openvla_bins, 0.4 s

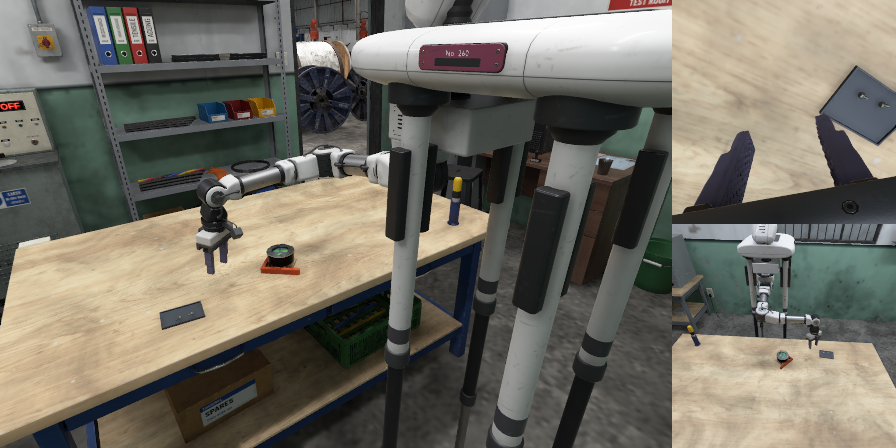R -345 117 1105, -8 89 45, -32 41 -86, 53. Base. Camera 678, -2 -91 -42

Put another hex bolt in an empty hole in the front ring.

112 146 110 127 74 103 130 128 128 128
